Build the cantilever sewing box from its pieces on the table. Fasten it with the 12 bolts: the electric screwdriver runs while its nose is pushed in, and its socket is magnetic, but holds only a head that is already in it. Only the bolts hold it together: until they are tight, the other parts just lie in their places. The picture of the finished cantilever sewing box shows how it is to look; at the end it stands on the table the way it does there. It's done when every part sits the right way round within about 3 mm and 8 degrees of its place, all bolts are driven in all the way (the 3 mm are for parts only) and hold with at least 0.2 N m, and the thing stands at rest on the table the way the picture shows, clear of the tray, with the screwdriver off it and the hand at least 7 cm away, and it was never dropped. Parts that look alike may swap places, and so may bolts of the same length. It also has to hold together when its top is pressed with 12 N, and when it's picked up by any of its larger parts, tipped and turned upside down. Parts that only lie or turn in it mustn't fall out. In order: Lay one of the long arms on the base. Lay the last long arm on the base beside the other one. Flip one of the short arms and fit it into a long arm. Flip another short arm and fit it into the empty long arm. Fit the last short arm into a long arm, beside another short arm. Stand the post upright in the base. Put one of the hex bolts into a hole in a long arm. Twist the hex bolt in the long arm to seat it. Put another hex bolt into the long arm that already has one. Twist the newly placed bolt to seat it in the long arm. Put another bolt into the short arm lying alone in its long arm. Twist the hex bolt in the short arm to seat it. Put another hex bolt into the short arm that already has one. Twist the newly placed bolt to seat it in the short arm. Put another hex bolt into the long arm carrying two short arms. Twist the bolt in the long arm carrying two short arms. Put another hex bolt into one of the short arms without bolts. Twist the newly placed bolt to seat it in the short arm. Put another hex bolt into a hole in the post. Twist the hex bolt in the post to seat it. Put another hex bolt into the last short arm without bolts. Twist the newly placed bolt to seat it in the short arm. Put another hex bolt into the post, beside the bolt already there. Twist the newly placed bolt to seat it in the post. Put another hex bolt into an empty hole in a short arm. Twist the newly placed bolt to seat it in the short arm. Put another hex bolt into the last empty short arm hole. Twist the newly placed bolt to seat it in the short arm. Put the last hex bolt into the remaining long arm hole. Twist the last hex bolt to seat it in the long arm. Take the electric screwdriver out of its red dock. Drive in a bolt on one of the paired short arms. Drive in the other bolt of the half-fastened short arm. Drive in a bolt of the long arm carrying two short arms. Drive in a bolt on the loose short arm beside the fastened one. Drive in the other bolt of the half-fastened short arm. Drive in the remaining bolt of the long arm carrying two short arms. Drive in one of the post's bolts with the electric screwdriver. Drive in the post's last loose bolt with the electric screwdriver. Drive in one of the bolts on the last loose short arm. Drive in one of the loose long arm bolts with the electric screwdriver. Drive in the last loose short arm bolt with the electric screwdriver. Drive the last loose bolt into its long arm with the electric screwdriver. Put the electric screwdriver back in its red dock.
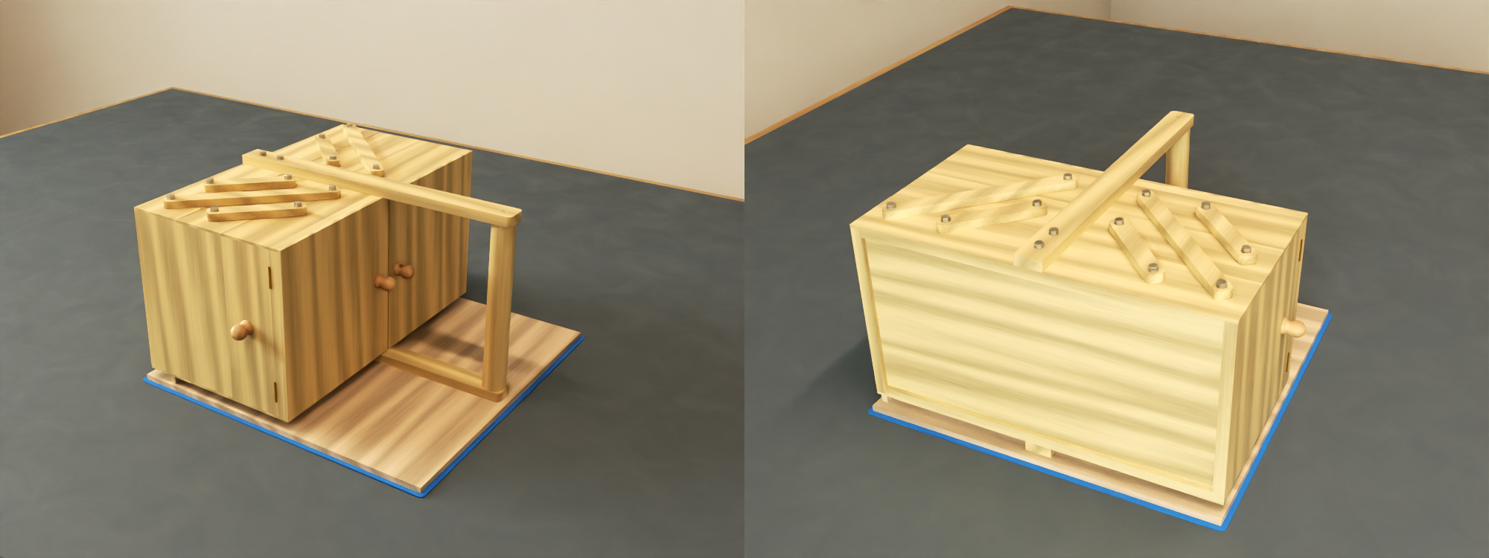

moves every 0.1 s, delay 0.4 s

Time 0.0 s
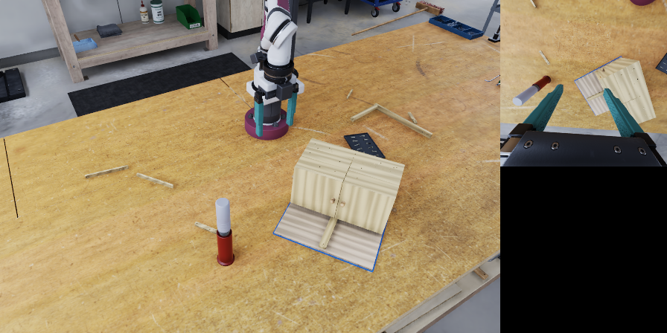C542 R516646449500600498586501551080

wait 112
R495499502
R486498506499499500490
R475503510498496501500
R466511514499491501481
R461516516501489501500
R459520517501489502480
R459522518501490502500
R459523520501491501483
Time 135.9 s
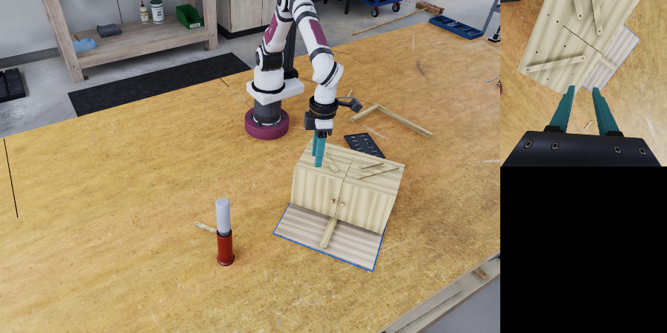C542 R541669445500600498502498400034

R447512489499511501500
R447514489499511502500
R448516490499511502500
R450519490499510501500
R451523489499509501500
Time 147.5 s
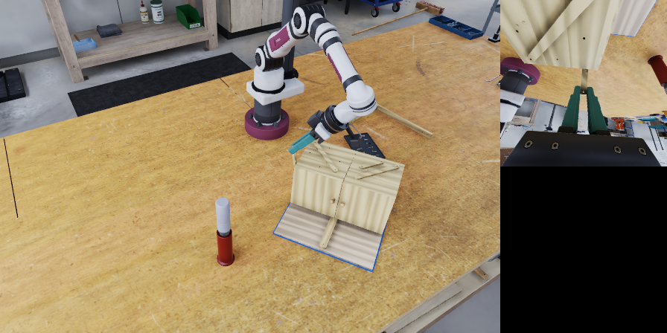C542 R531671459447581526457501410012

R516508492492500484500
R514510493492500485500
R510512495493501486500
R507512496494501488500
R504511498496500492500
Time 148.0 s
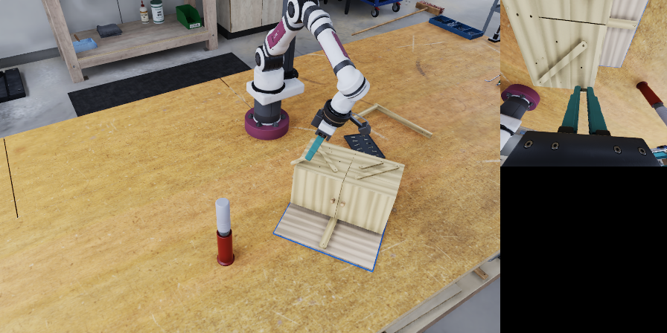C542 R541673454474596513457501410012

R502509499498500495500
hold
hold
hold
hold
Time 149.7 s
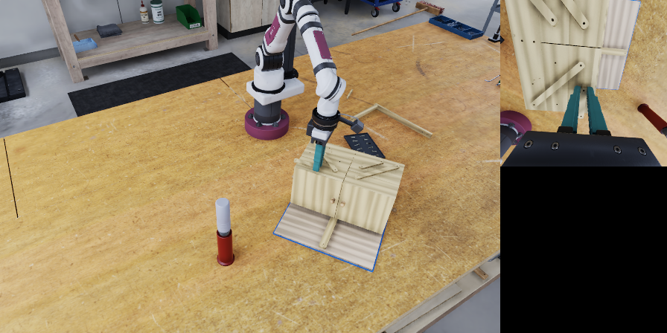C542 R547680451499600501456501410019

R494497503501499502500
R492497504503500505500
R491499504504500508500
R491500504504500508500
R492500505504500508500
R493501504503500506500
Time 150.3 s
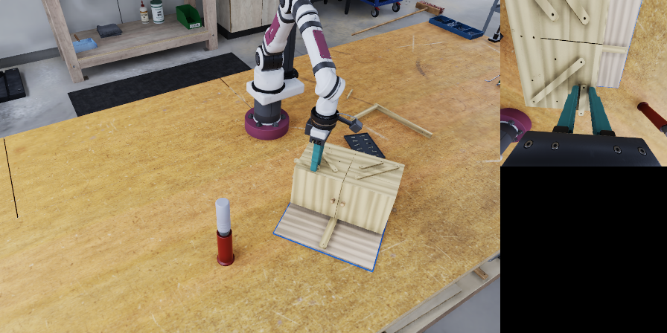C542 R545680452497600502457501410020

R494502503
R495502502
R498501501500500501500
hold
hold
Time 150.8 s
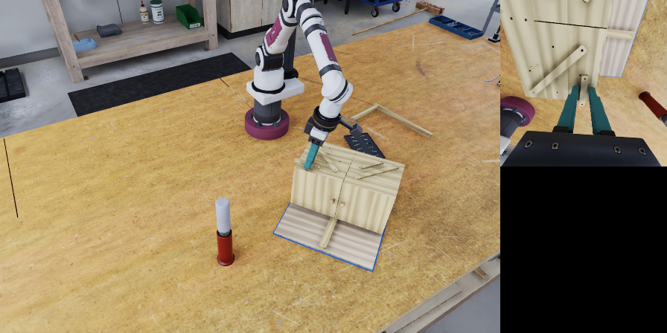C542 R541680454484598509457501410020

hold
R500500500500500500480
hold
hold
hold
hold
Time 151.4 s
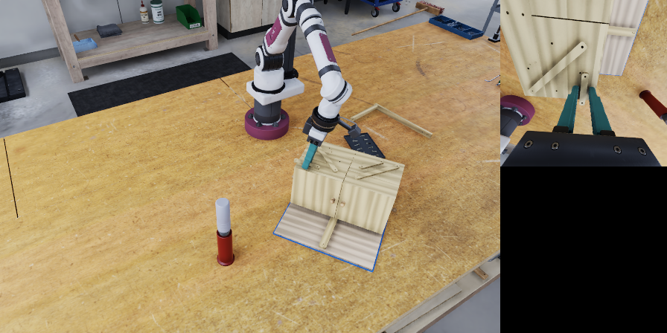C542 R540680454483598509457501410020

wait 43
R501495501500501500500
R503486502500503500500
R507483504500507500500
R511488506500512500500
R515493507501516500500
R517495509501518499500
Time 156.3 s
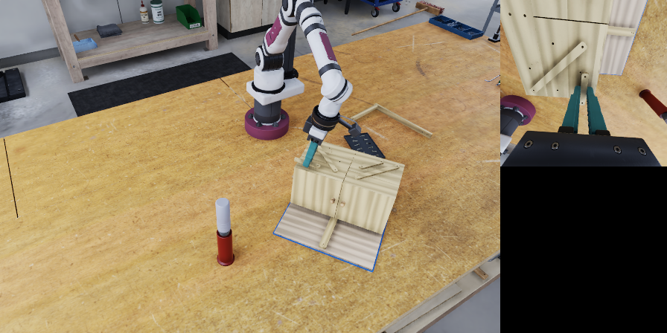C542 R540678455483598509456500410011

R517497509500518499500
R517498509500518500500
R517500509500519500500
R517501509500519500500
R517503509500518499500
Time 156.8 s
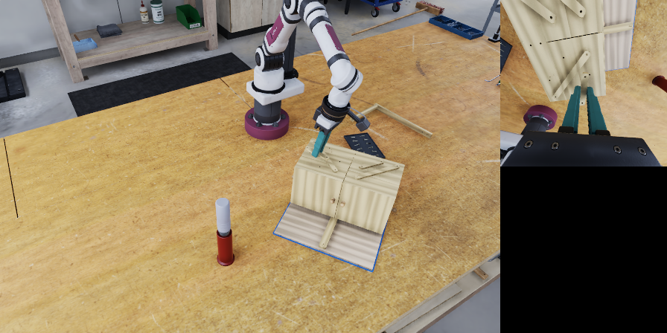C542 R547673459486598513433501426011

R516504509500518499500
R514506508500516500500
R512509506500512500500
R508510503500507499500
R503509501
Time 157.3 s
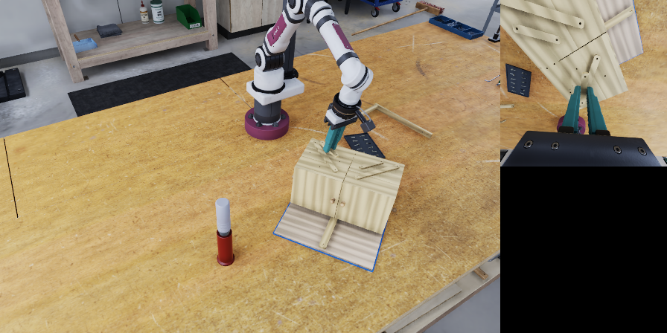C542 R557674464492598517411501454011

R501507500
R500503500500500500500
hold
hold
hold
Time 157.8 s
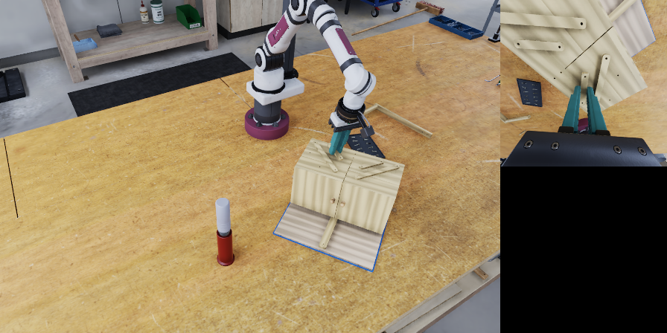C542 R561678466495598518405501468011

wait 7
R500501500
hold
R500501500
R500501500
R500501500
R501501500
R501502500
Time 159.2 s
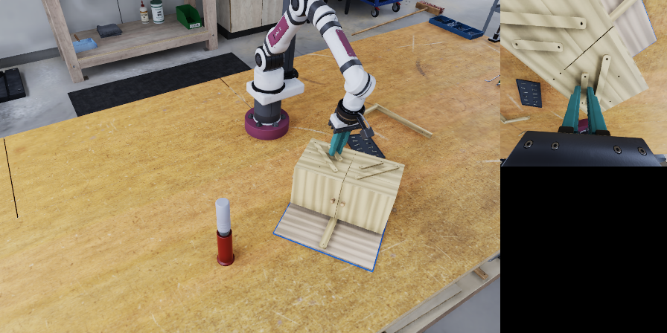C542 R561679466495598518405501468011

hold
R500501500
R500502500
hold
R500501500499500500515
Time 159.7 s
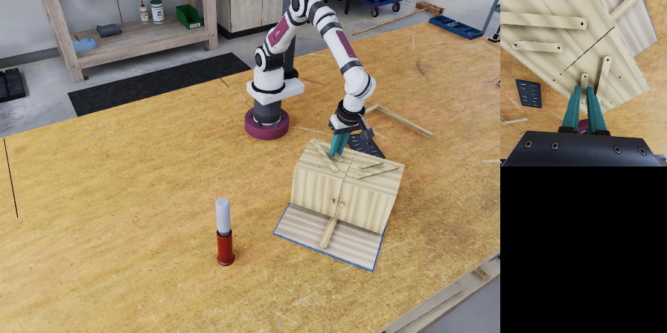C542 R561680466495598518405501468011

R500501500499500500508
hold
hold
hold
hold
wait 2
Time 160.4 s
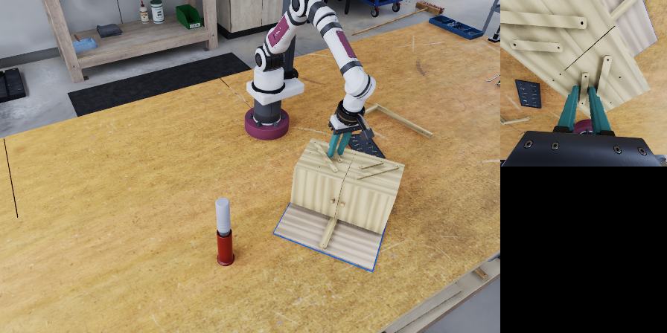C542 R561680466494598518405500468019

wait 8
R499497502
R498492506
R496492511
R495495515501500500500
R496498511
R499500504500501500487
R500501501
R500501500501500500500
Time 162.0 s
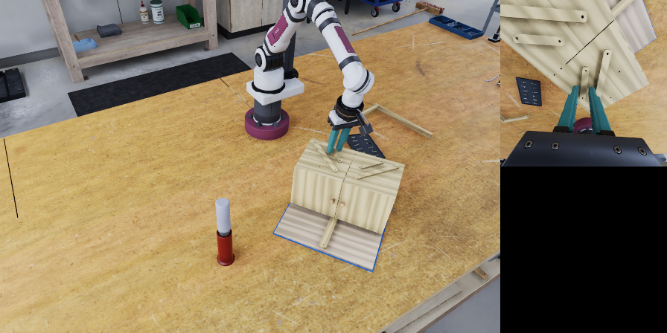C542 R561678468495598517405500468019

R500502500
R500502500500500500500
R500502500
R500502500
R500503500
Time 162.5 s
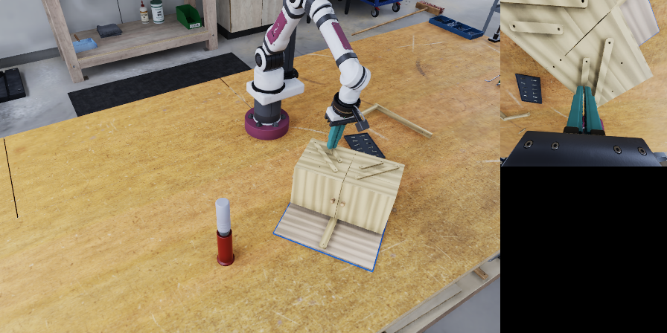C542 R559678472495598518405501468003

R500504500
hold
hold
hold
hold
hold
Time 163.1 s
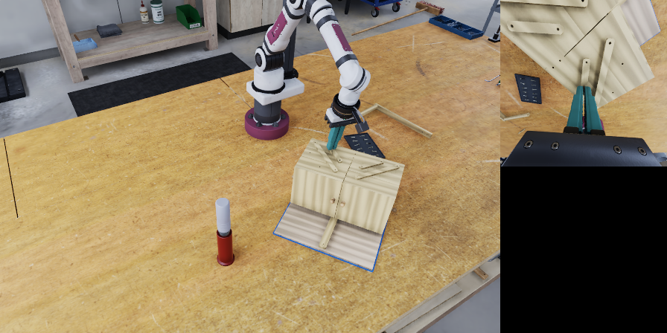C542 R559679472495598518405501468003

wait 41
R501501500
R503498501
R509497503
R515497504
R513501504
R507504503
R503504502
R501503501
R500502500
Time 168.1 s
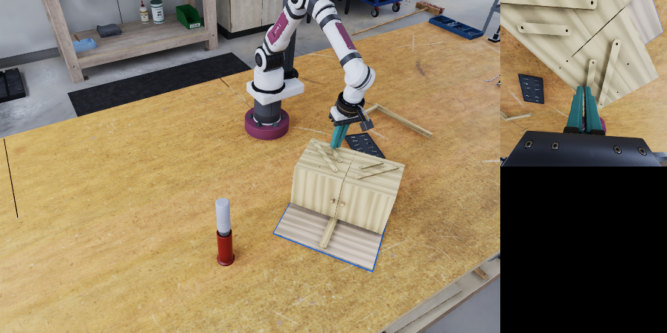C542 R563678473495598518405501468003

R500502499
R500503500
R500503500
R500502500
R500503500
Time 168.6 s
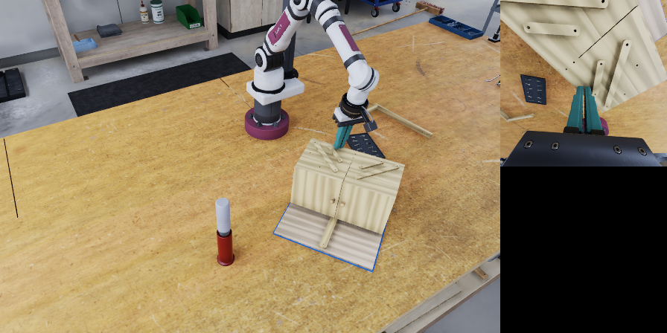C542 R565679474495598518405501468003

hold
R500504500
hold
hold
hold
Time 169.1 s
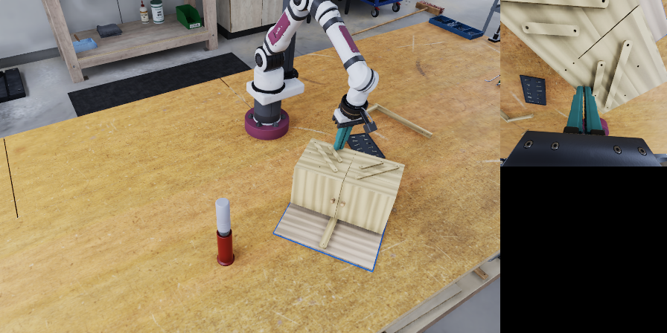C542 R565680474495598518405501468003

hold
hold
hold
hold
hold
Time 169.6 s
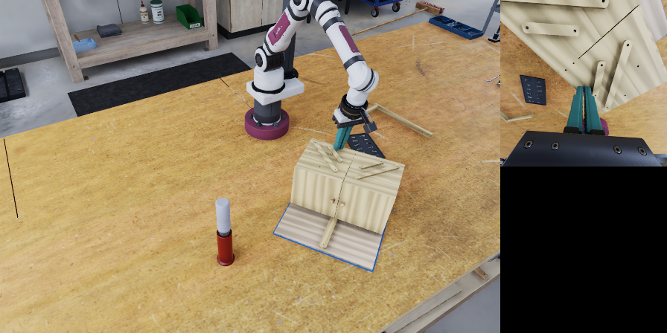C542 R565680474495598518405501468003

hold
hold
hold
hold
hold
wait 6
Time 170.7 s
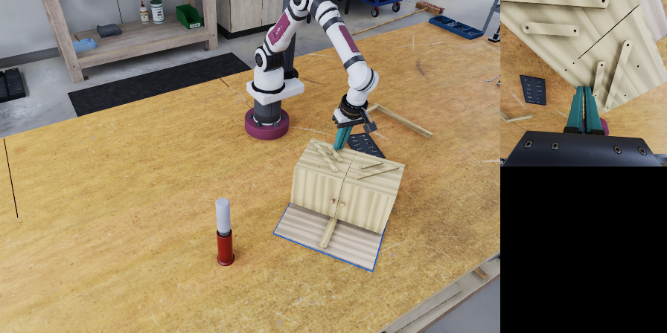C542 R565680474495598518405501468003

hold
hold
hold
hold
hold
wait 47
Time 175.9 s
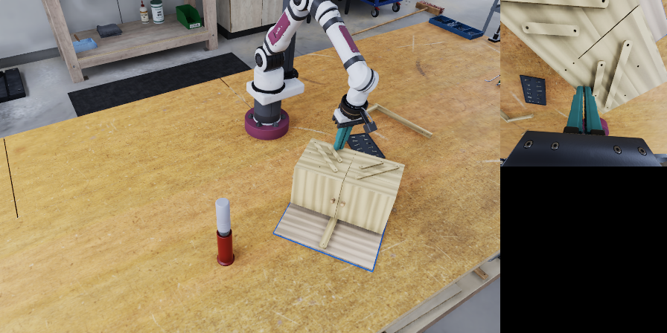C542 R565680474495598518405501468003

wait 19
R500503500
R500498500
R499493500
R495492498
R490494496
R487498496
R487500496
R492501497
R498501499
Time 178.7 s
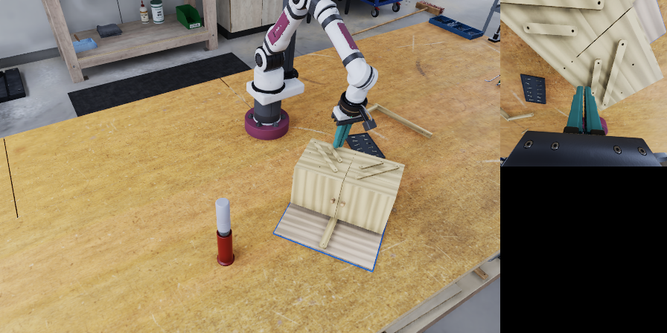C542 R564678473495598518405501468003

R500502500
R500502500
R500502500
R501503500
R501503500
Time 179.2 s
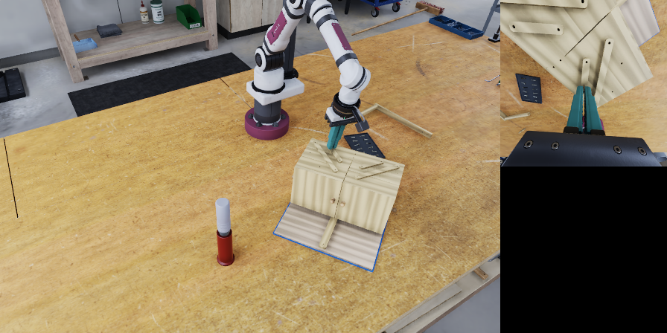C542 R559678472495598518405501468003

R500504500
hold
hold
hold
hold
hold
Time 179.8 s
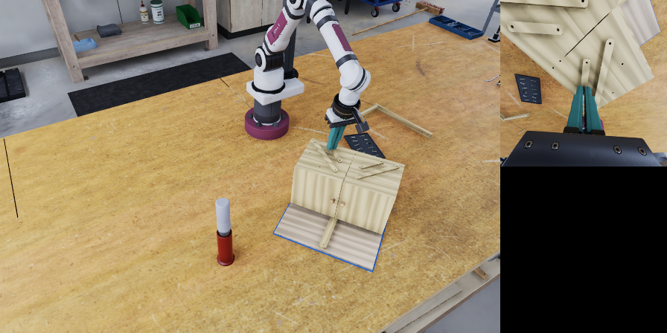C542 R559679472495598518405501468003

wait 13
R499501501
R497497502
R491495504
R483496508
R480499509
R481500508
R487501505
R494502502
hold
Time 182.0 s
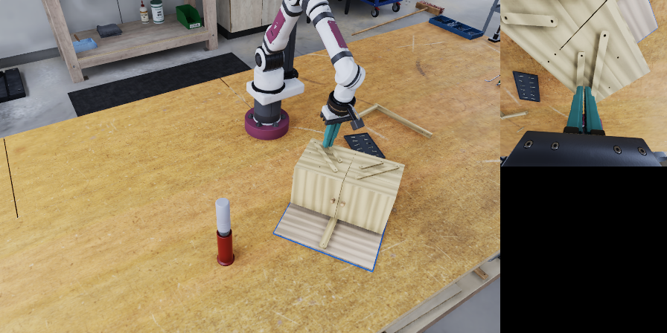C542 R556677473495598518405501468003

R500502500
R500503500
R500503500
R500502500
R500502500
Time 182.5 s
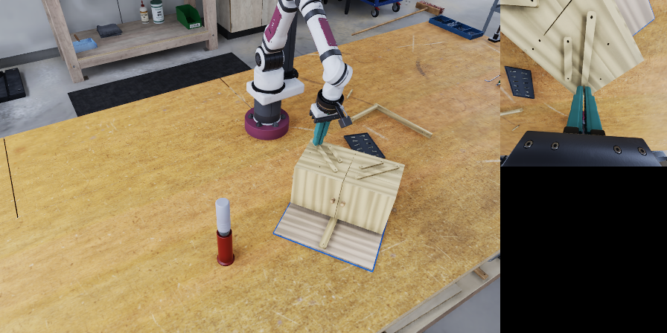C542 R549678476495598518405501468003

R500503500
hold
hold
hold
hold
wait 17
